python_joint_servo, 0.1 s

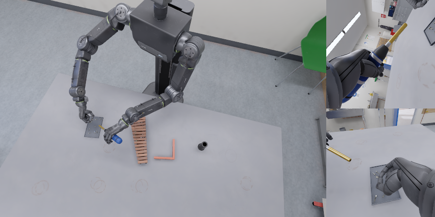R joints 46 39 -66 70 87 -33 29, 594 -157 76, -14 66 -74, 98 -1 -19, 0, tips 14 34 90, 16 45 91, 6 37 55, -9 36 49, -18 34 45. L joints 19 2 -26 84 -16 -27 -8, 644 44 142, 71 16 -68, -62 61 -50, 0, tips 14 -47 100, 18 -60 104, 4 -34 102, -10 -52 102, -23 -54 92. Torso joints 780. Base. Camera 698 381 1137, -36 -17 -92, -53 85 5
right.servo_j([0.805, 0.688, -1.144, 1.219, 1.521, -0.571, 0.502])
right.gripper.move(0.000)
right.move_thumb(0.014, 0.034, 0.090)
right.move_index(0.016, 0.045, 0.091)
right.move_middle(0.006, 0.037, 0.055)
right.move_ring(-0.009, 0.036, 0.049)
right.move_little(-0.018, 0.034, 0.045)
left.servo_j([0.332, 0.028, -0.446, 1.466, -0.280, -0.477, -0.134])
left.gripper.move(0.000)
left.move_thumb(0.014, -0.047, 0.100)
left.move_index(0.018, -0.060, 0.104)
left.move_middle(0.004, -0.034, 0.102)
left.move_ring(-0.010, -0.052, 0.102)
left.move_little(-0.023, -0.054, 0.092)
torso.move(0.780)
base.move(0.000, 0.000, 0.000)

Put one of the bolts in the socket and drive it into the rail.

right.servo_j([0.805, 0.689, -1.144, 1.221, 1.520, -0.570, 0.503])
right.move_thumb(0.014, 0.037, 0.088)
right.move_index(0.016, 0.042, 0.090)
right.move_little(-0.017, 0.034, 0.045)
left.servo_j([0.331, 0.023, -0.446, 1.464, -0.280, -0.480, -0.132])
left.move_thumb(0.014, -0.057, 0.095)
left.move_index(0.018, -0.058, 0.104)
left.move_middle(0.004, -0.029, 0.099)
